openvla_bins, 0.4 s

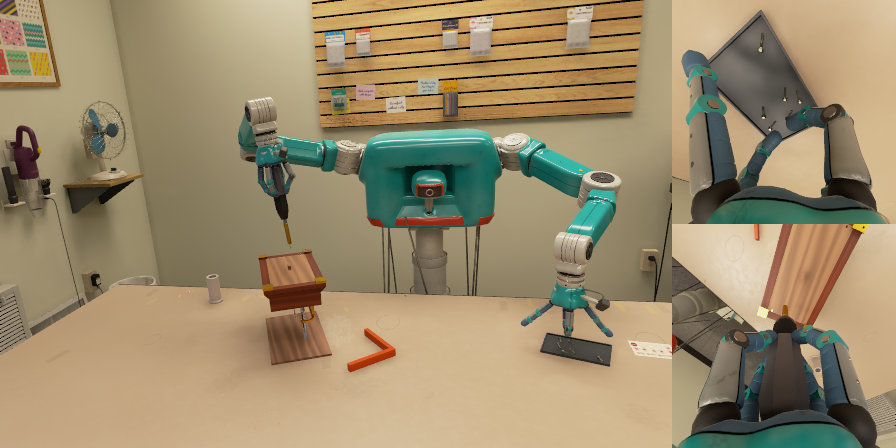R -155 -89 1286, 19 95 25, -95 12 27, 25, tips 0 -19 122, 19 0 122, 0 19 123, -18 0 122. L 559 261 1150, 6 96 27, -35 27 -90, 12, tips 0 12 111, 90 0 114, 0 -13 111, -96 0 109. Base. Camera 643, -7 -96 -27

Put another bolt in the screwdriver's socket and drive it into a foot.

75 133 142 134 141 150 20 128 127 129 128 128 128 128 128 128 128 128 128 128 128 128 128 128 128 24 128 128 128 128 128 128 128 128 128 128 128 128 128 128 128
